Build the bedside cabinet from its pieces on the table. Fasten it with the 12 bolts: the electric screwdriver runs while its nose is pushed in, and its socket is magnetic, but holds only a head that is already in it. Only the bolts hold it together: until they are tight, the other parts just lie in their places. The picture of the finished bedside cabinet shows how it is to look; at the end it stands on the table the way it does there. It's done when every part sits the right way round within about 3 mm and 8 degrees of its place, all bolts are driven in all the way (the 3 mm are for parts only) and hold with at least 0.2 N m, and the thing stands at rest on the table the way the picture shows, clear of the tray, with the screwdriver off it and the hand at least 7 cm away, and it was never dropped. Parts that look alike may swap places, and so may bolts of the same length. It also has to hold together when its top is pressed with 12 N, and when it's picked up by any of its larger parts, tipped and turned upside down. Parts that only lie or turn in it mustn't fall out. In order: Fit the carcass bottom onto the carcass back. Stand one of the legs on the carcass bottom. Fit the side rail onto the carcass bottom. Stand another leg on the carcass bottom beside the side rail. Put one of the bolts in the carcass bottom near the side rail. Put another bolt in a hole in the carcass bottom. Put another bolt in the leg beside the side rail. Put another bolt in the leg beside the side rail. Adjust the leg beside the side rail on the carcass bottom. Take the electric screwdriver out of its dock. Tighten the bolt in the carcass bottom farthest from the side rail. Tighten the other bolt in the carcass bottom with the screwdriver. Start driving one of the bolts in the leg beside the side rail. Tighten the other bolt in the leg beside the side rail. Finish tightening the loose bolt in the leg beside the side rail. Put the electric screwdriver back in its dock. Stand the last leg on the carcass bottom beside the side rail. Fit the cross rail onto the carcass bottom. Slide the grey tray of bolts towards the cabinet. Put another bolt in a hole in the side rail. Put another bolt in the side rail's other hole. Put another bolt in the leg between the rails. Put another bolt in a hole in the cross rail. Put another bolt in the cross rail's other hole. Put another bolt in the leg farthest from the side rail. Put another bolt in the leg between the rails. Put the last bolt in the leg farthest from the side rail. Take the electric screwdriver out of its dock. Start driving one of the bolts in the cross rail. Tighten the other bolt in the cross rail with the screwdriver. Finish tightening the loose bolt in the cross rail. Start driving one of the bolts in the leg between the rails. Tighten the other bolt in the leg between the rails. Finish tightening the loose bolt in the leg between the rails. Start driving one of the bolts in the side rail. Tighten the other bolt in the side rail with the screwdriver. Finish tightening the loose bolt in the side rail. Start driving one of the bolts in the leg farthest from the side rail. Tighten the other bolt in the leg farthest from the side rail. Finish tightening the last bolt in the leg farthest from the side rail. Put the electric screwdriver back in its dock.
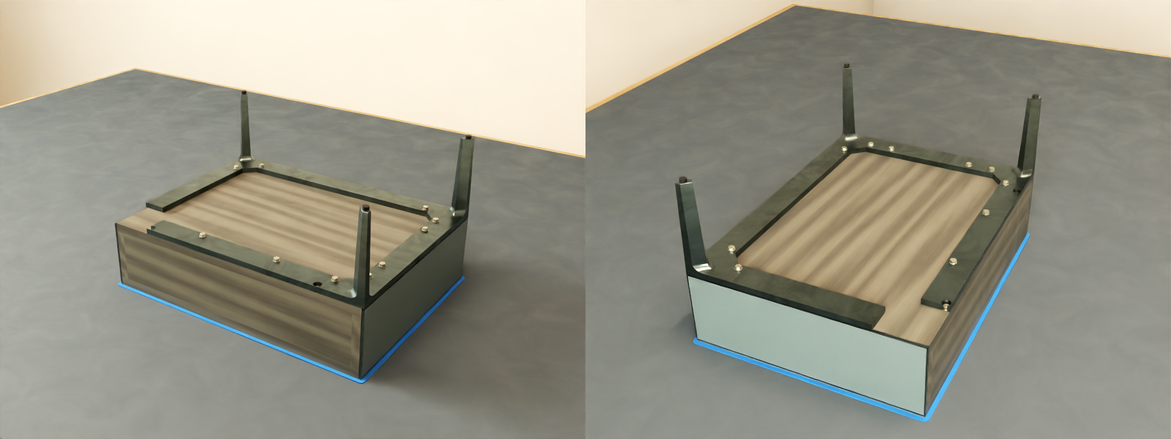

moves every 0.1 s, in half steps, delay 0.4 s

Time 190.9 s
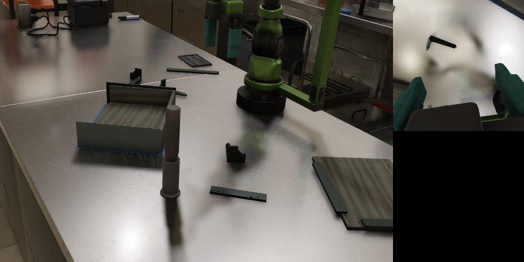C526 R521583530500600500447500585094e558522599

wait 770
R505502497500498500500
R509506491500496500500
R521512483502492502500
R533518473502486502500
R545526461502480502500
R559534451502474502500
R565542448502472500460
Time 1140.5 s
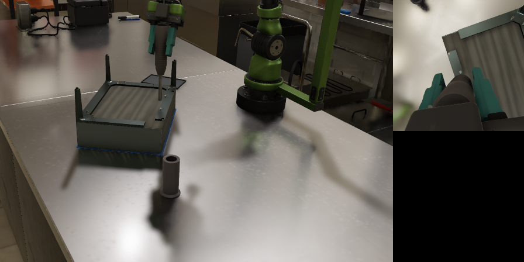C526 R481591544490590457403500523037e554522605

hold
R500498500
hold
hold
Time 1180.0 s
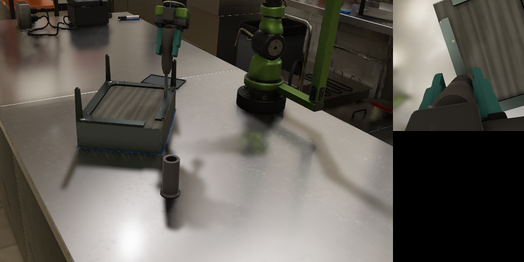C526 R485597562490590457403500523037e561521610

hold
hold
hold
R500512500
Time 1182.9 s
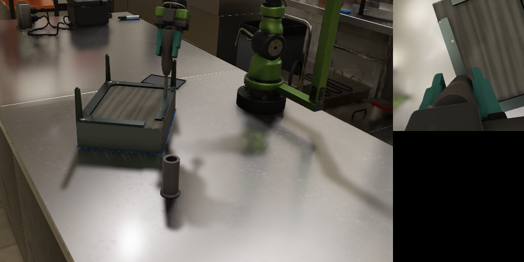C526 R485598562490590457403500524036e561521610

hold
hold
hold
hold
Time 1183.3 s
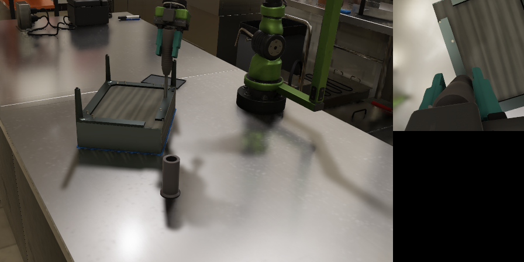C526 R485598562490590457403500524036e561521610

hold
hold
hold
hold
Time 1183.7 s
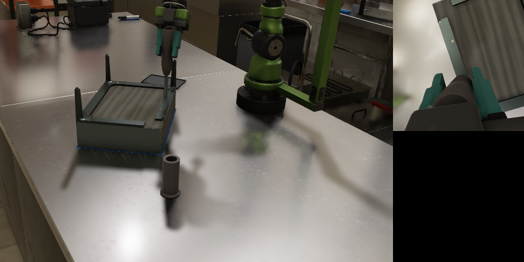C526 R485598562490590457403500524036e561521610

R502506500
R500500500
R500490500
R502482500
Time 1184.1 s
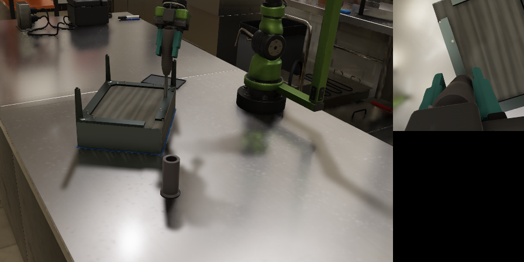C526 R485598562490590457403500524036e561521610

R501472504
R502468511
R502478527
R505488543
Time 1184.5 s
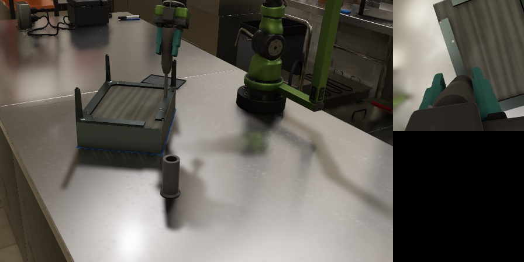C526 R485597562490590457403500523036e561521610

R507496558
R506500562
R504502549
R503502533
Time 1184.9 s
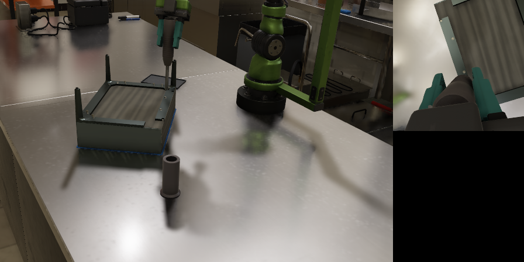C526 R486592566490590457403500523036e563520612

R501500516
hold
hold
hold
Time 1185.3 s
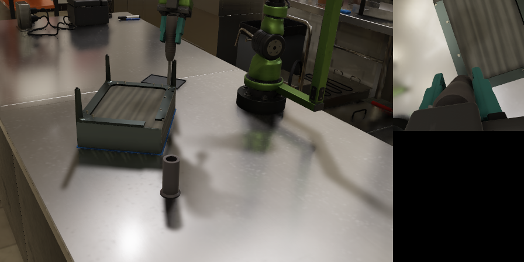C526 R487592578490590457403500523036e567520614

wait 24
R500500500
R500502500
R502504500
R502506500
R500506500
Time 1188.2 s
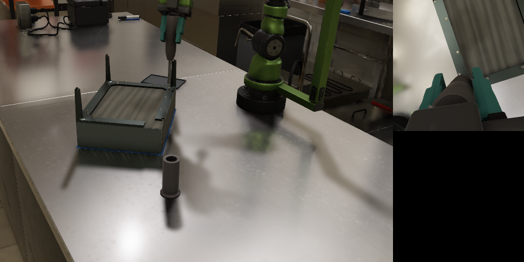C526 R487592579490590457403500523036e567520614

R500504500
R500504500
R500506500
R500506502
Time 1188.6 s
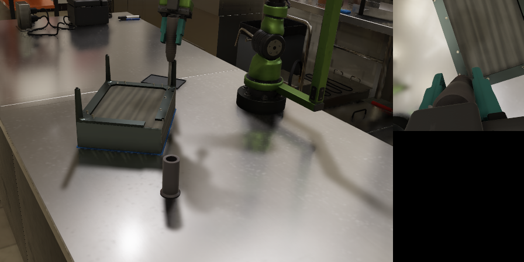C526 R487593579490590457403500523036e567520614

R500504502
R500504500
R500506500
R500506500
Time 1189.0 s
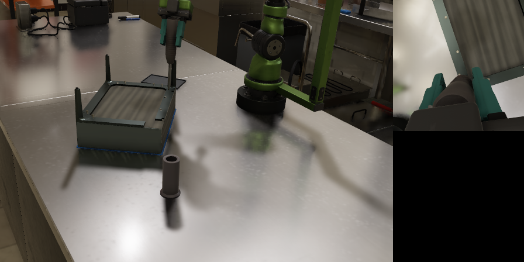C526 R487595579490590457403500523036e566520614

R500508500
hold
hold
hold
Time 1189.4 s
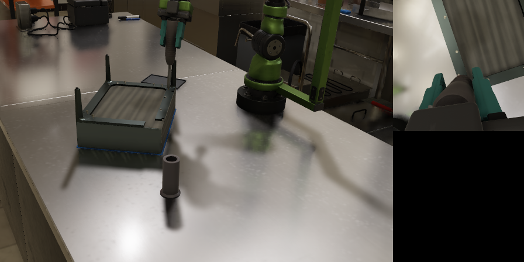C526 R487596579489590457403500523036e566520613

hold
hold
hold
R502506500
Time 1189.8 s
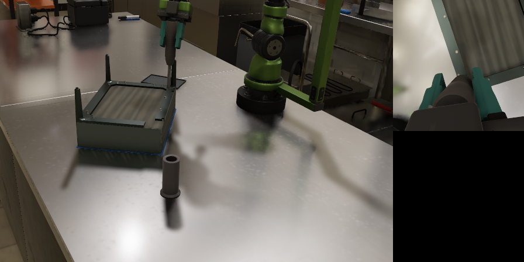C526 R486596579489590457403500523036e566520613

R504510501
hold
R502510502
hold
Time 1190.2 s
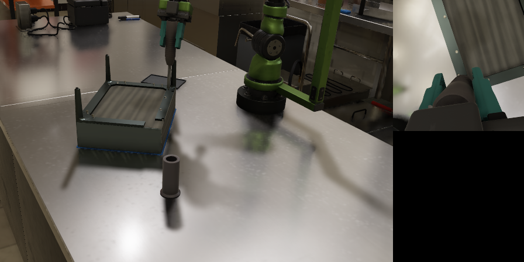C526 R486596579489590457403500523036e566520613

R499510504
R498512502
R498512500
R498512498
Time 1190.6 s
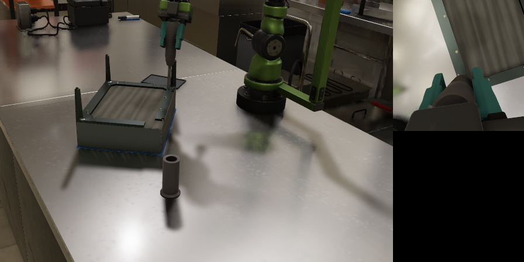C526 R487597579489589457403500523036e566520613

R501512496
R503510496
R504510501
hold
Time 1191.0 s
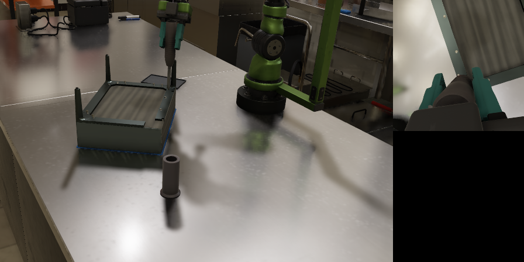C526 R486597579490590457403501524036e565520613

hold
hold
hold
hold
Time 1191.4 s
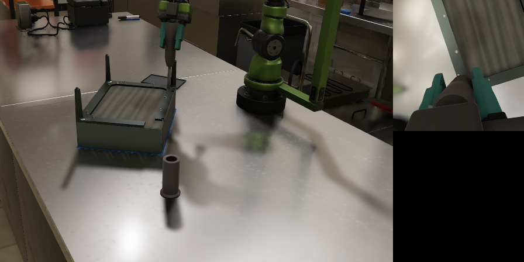C526 R486597579489590457403500523036e565520613

hold
hold
R502506500
R502502500
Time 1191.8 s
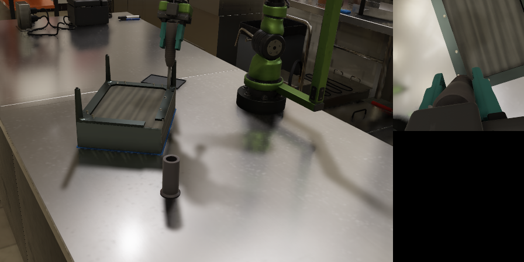C526 R486597579489590457403500523036e565520613

R502492500
R502482502
R499474504
R495470507
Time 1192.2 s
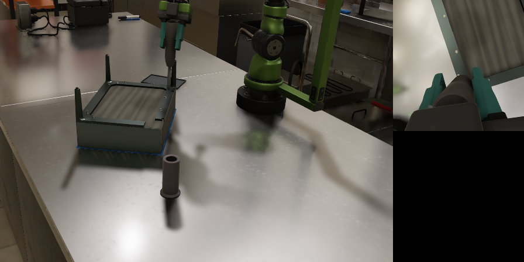C526 R486597579489590457403500523036e565520613

R485480516
R478494525
R477502527
R483502519
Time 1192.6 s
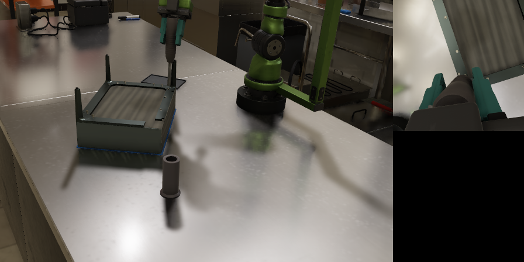C526 R486593579490590457403500523036e566520614

R492500511
hold
R500498502
hold
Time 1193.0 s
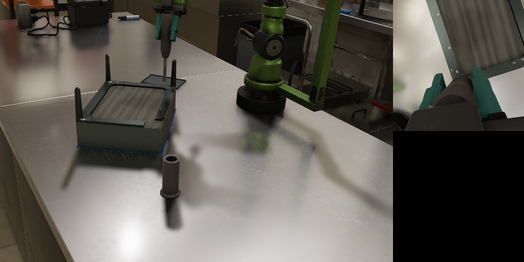C526 R482592584490590457403500523036e563520613

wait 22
R500500500
R500502502
R500506502
R500506500
R500506500
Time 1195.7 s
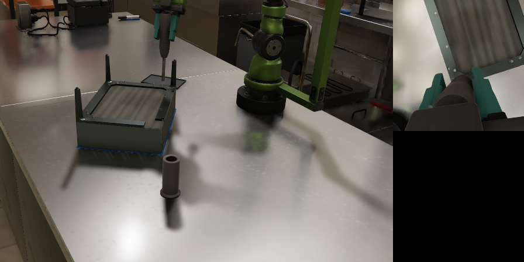C526 R482592585490590457403500523036e562521613

R500506500
R500506500
R500506500
R500506500
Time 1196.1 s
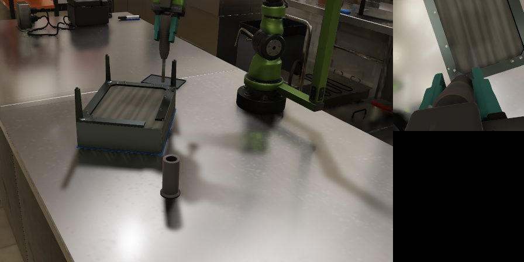C526 R482594585490590457403500523036e562521613

R500506500
R502508500
R502508498
R502510498
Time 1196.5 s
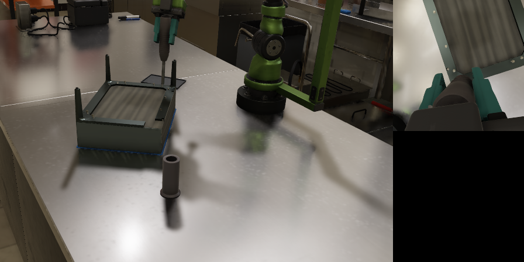C526 R481595585490590457403500523036e562521612

hold
hold
hold
hold
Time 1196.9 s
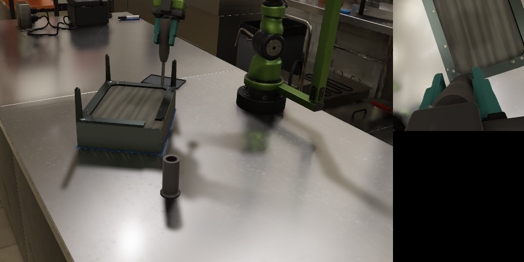C526 R481596585489590457403499523036e562521612

hold
hold
hold
R500506500
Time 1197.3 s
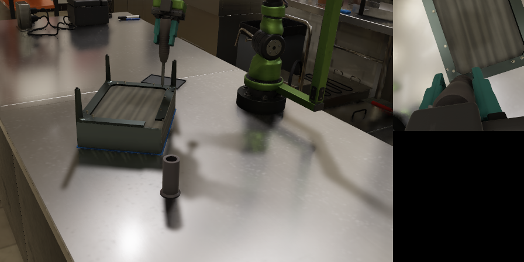C526 R481596585489590457403499523036e562521612

R500508502
R500510502
R498508500
R498508498
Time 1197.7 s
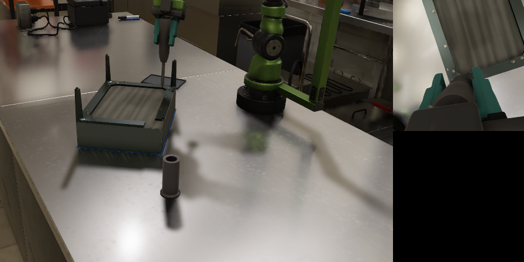C526 R481596585489590457403499523036e562521612

R503508496
R505510497
hold
R504508499
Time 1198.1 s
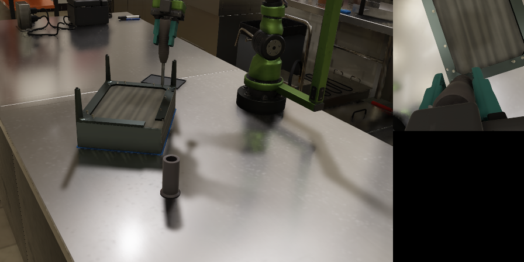C526 R481597585490590457403500524036e561521612

R506508503
R504510503
R500510500
hold
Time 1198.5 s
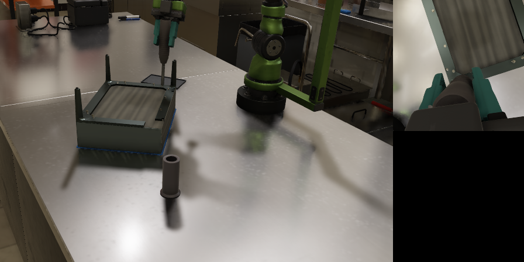C526 R481597585489590457403499523036e561521612

hold
hold
hold
hold
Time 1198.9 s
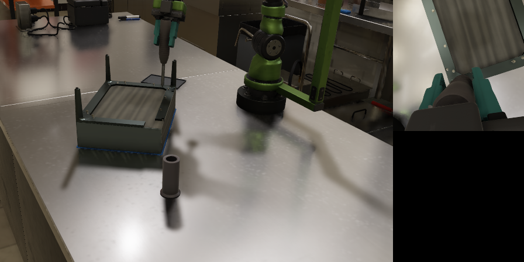C526 R481597585489590457403500523036e561521612

hold
hold
hold
R502504500
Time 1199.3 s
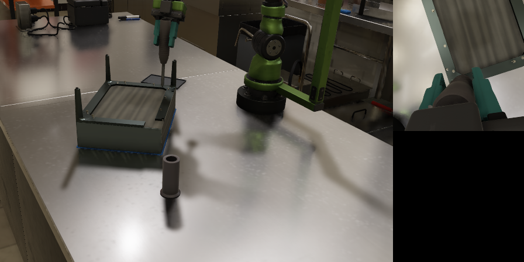C526 R481597585489590457403500523036e561521612

R502496498
R502486498
R502480498
R503470496
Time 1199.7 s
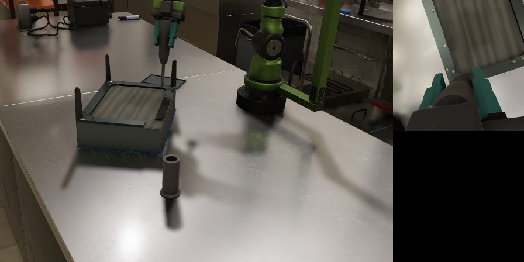C526 R481597585489590457403500523036e561521612

R502476490
R503486482
R503494480
R503500484
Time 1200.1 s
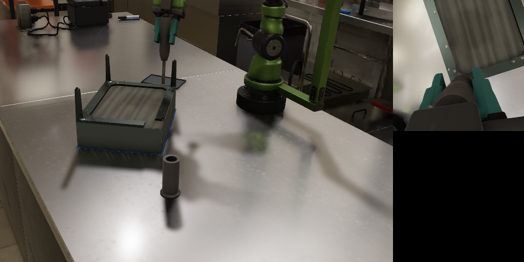C526 R482594585490590457403500523036e562521612

R502502490
hold
hold
hold
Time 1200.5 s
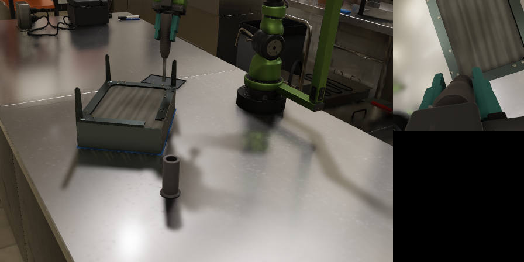C526 R482592581490590457403500523036e563520613

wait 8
R500500500
R500508500
R500516500
R498520502
R500520502
R502516502
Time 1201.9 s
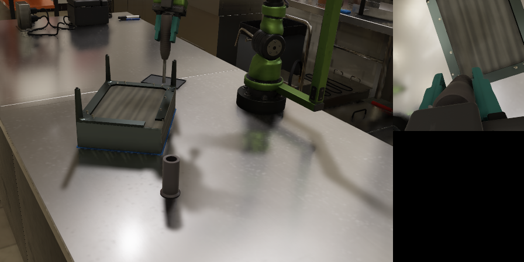C526 R482592580490590457403500523036e563520613

R504508503
R505502505
R505498505
R503498507
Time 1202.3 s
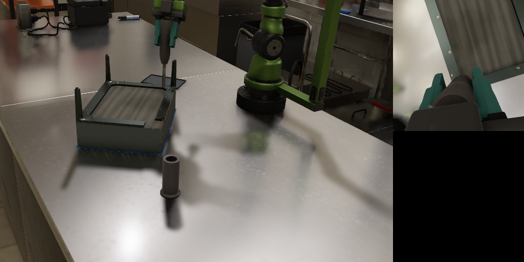C526 R482596580490590457403500523036e562521612

hold
R499500504
R497498504
R496492499
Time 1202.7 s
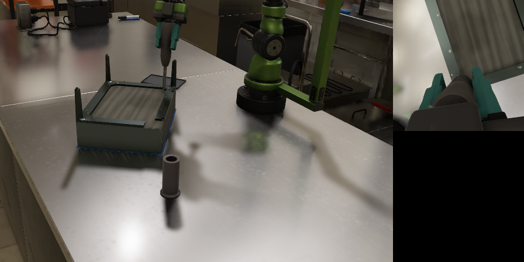C526 R483598581489589456403499523036e563521612

R496486499
R495476505
R496474514
R497480518
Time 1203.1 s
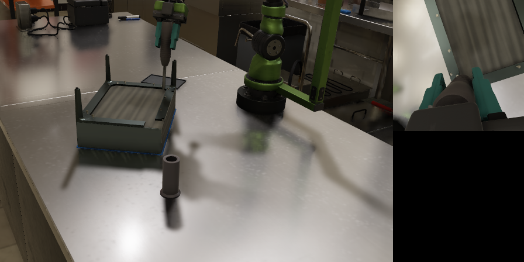C526 R483598581489589456403499523036e562521612

R497490516
R498494510
hold
hold
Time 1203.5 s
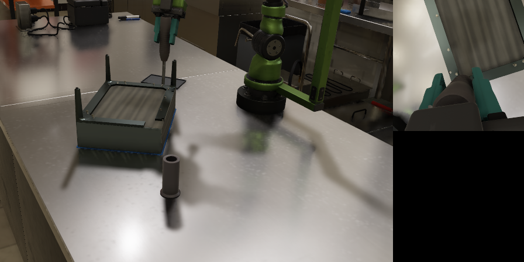C526 R482594583490590457403500523036e562521612

hold
hold
hold
hold
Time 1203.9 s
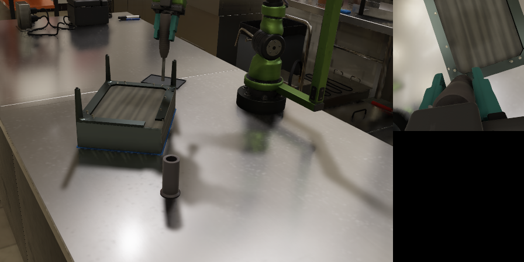C526 R481592585490590457403500523036e562521613

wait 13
R500502500
R500504500
R500506500
R500506502
R500506502
R500506500
R500506500
R500506500
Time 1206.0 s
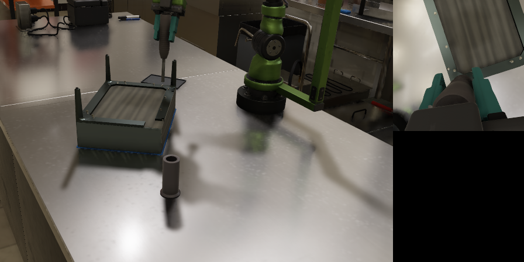C526 R481593585490590457403500523036e562521612

R500506500
R500506500
R500506500
R500508500
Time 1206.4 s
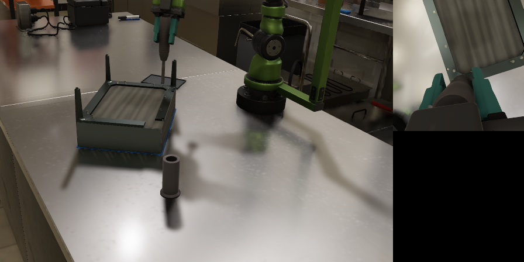C526 R481595585490590457403500523036e561521612

R500508500
hold
R502508500
hold
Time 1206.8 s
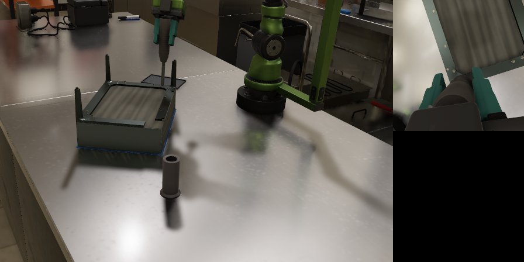C526 R481596585490590457403500523036e561521612

R502506500
hold
hold
hold
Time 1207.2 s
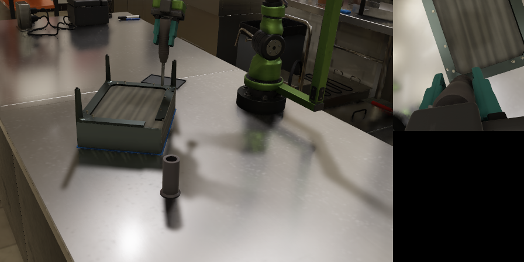C526 R481596585489590457403500523036e561521612

R502506500
R502508500
R502510500
hold
